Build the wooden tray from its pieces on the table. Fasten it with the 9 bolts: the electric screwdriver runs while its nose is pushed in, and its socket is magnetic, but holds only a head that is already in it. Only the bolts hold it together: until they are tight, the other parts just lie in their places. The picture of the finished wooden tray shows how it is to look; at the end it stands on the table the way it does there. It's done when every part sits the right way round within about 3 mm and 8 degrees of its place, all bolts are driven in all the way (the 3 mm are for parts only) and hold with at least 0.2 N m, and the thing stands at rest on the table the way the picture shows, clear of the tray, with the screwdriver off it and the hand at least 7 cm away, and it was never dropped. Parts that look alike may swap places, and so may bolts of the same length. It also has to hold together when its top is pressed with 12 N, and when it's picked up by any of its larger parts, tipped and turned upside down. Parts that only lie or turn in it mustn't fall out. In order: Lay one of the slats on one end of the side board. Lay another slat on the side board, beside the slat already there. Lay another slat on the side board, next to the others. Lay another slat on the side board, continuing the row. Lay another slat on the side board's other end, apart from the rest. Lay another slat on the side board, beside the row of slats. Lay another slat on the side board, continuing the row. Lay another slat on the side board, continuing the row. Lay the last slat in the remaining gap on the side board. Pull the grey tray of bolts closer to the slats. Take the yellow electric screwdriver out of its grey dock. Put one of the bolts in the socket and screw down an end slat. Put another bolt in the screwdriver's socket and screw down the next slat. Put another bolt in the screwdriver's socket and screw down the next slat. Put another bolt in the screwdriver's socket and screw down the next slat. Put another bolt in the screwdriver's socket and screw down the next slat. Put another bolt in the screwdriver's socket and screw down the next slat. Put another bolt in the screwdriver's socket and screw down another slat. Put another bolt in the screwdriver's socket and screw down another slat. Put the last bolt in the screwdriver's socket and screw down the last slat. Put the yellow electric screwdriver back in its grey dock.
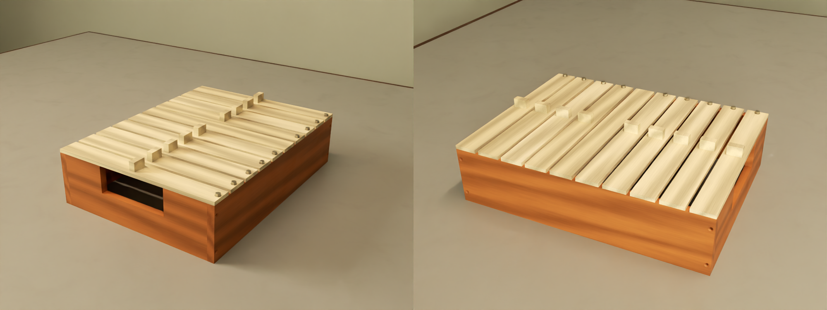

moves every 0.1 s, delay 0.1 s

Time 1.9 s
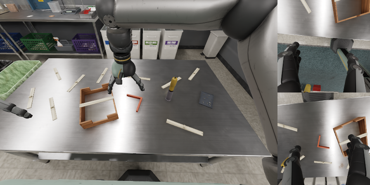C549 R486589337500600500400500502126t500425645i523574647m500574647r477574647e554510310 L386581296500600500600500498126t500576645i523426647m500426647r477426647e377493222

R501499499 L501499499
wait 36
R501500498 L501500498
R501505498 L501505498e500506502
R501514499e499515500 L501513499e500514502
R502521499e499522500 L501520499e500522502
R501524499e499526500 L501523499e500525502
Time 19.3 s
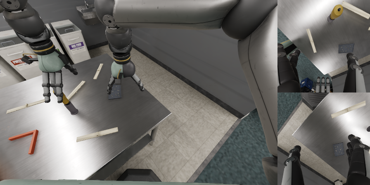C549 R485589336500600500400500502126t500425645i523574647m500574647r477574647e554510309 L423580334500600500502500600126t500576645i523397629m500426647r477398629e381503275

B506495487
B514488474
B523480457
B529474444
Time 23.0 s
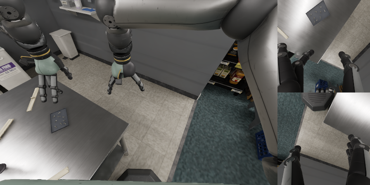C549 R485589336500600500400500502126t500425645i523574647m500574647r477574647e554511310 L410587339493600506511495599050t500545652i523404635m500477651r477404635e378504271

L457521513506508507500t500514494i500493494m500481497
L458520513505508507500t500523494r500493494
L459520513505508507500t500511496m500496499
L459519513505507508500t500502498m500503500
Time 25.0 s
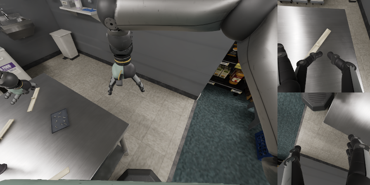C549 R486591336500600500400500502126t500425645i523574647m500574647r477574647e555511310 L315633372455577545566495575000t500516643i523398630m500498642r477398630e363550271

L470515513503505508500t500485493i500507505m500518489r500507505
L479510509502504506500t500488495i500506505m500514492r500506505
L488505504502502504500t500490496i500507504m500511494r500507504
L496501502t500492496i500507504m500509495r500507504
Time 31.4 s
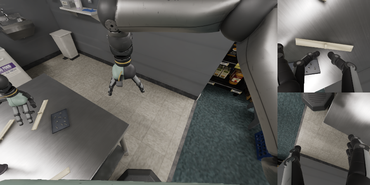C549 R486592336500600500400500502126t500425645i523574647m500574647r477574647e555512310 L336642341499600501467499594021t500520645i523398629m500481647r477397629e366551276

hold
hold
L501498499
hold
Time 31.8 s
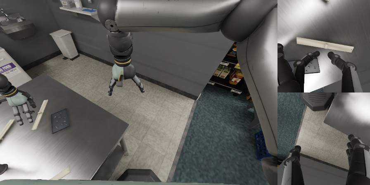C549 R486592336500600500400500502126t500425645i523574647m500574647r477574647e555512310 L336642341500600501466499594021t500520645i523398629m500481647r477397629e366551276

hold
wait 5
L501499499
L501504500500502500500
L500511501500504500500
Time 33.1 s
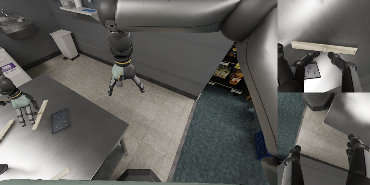C549 R486592336500600500400500502126t500425645i523574647m500574647r477574647e555512310 L335651343500600500475500597021t500520645i523398629m500481647r477397629e369556281

L501509499
L502505498
L501501498
hold
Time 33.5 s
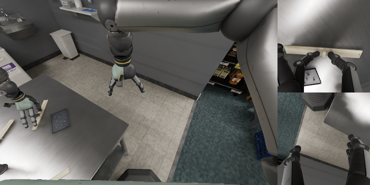C549 R486592336500600500400500502126t500425645i523574647m500574647r477574647e555512310 L335655343500600500476500597021t500520645i523398629m500481647r477397629e370557282

hold
Lt500499500m500501500
Lt500495500m500505500
hold
Lt500495500m500505500
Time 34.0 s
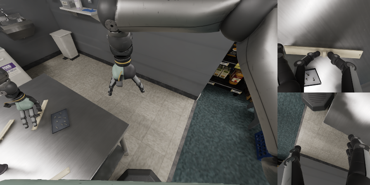C549 R486592336500600500400500502126t500425645i523574647m500574647r477574647e555512310 L335655343500600500476500597015t500517645i523398629m500485647r477397629e370557282

Lt500495500m500505500
Lt500495500m500505500
Lt500495500m500506500
Lt500499500m500506500
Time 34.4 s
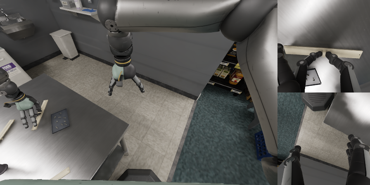C549 R486592336500600500400500502126t500425645i523574647m500574647r477574647e555512310 L335655343500600500476500597005t500513646i523398629m500490648r477397629e370557282

Lt500498499m500504498
Lt500493497i500502502m500510495r500504503
Lt500487494i500504504m500516491r500506505
Lt500486494i500506505m500518491r500506505
Li500506505m500518491r500506505
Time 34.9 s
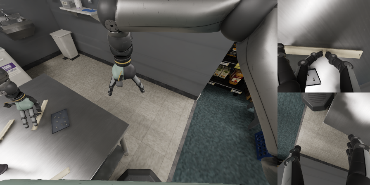C549 R486592336500600500400500502126t500425645i523574647m500574647r477574647e555512310 L335655343500600500476500597003t500512645i523401632m500491646r477402633e370557282

Li500506505r500506505
Li500507505r500507505
Li500507505r500507504
Li500507504r500507504
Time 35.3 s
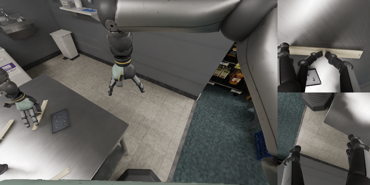C549 R486592336500600500400500502126t500425645i523574647m500574647r477574647e555512310 L335655343500600500476500597003t500511645i523409638m500491646r477410639e370557282

Li500507504r500507504
Li500507504r500507504
Li500507504r500507504
Li500507503
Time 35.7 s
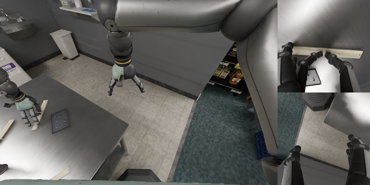C549 R486592336500600500400500502126t500425645i523574647m500574647r477574647e555512310 L335655343500600500476500597003t500511645i523417643m500491646r477418643e370557282

Lr500504502
Li500503501
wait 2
Lr500501500
L502496498
L502492498
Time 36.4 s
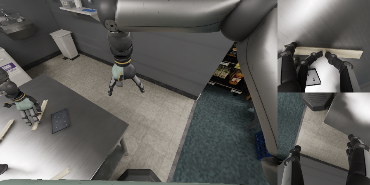C549 R486592336500600500400500502126t500425645i523574647m500574647r477574647e555512310 L335655343500600500476500597003t500511645i523422645m500491646r477423645e369557282

L504487498500497500500
L509482499500494500500
L517478499500487500500
L524476498500479500500
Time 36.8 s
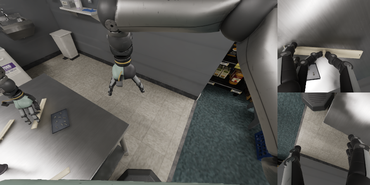C549 R486592336500600500400500502126t500425645i523574647m500574647r477574647e555512310 L338648343500600500466500594003t500511645i523422645m500491646r477423645e367554278

L532475497500472500500e493485488
Re497501500 L536476496500467500500e495481490
L539475496500464500500e496481492
Re497504499 L540476495499463500500e498485494
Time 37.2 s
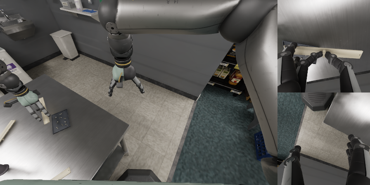C549 R486593336500600500400500502126t500425645i523574647m500574647r477574647e555513311 L353639342499600500427499569002t500511645i523422645m500491646r477423645e363548271

L541474496500463499500e500484497
L540475494499462499500e501487498
L540473495500461499500
L540474496500460500500e503485504
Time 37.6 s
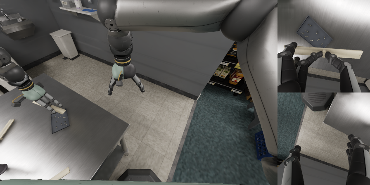C549 R486591336500600500400500502126t500425645i523574647m500574647r477574647e554511310 L370627341500600501402500520002t500511645i523422645m500491646r477423645e363540269

L540475495499461500500
L542475495499462499500e506482507
L542476495500462499500e508480507
L540475496500462500500e509478508
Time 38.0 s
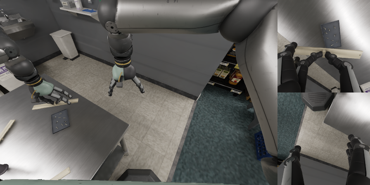C549 R486592336500600500400500502126t500425645i523574647m500574647r477574647e554512310 L388617339500600501407500463002t500511645i523422645m500491646r477423645e365534271

L539476495500463499500e510480510
L538476496500464499500e511480511
L534479496500468499500
L530482496500472500500e511485509
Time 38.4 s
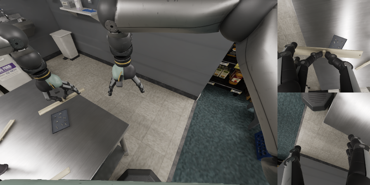C549 R486592336500600500400500502126t500425645i523574647m500574647r477574647e554512311 L403608338500600501438501422002t500511645i523422645m500491646r477423645e368526274

L522487496499479500500
L514490497499487499500e507489505
L507495498500494499500
hold
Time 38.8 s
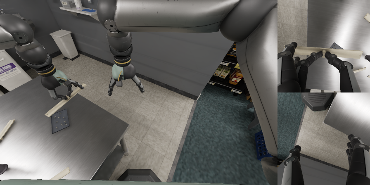C549 R486592336500600500400500502126t500425645i523574647m500574647r477574647e554512310 L410604337500600500456501410002t500511645i523422645m500491646r477423645e371521276

hold
hold
hold
hold
B499501500
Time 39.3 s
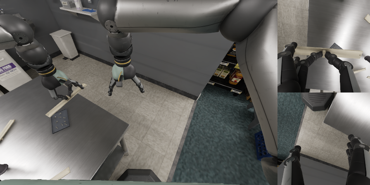C549 R486592336500600500400500502126t500425645i523574647m500574647r477574647e554512310 L410604337501600500456501410002t500511645i523422645m500491646r477423645e371521276

B495503500
B491505500
B486508500
B481510500
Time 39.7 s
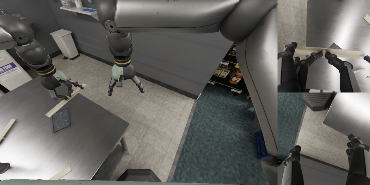C549 R485592336500600500400500502126t500425645i523574647m500574647r477574647e554512310 L409604337501600500456500410002t500511645i523422645m500491646r477423645e370521275

B477513499
B474515500
B470517500
B465519500
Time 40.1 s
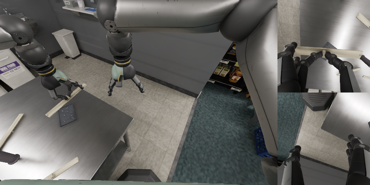C549 R485592336500600500400500502126t500425645i523574647m500574647r477574647e554512310 L409604337501600500456501410002t500511645i523422645m500491646r477423645e371521275

B461522499
L501498497 B458524499
B455526500
B452527500
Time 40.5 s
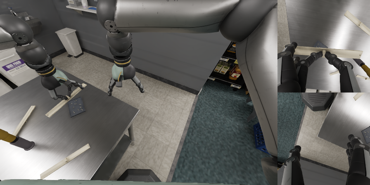C549 R485592336500600500400500502126t500425645i523574647m500574647r477574647e554512310 L410604337501600500456501410002t500511645i523422645m500491646r477423645e371521275

B449529500
B446531499
B443532499
B441533500
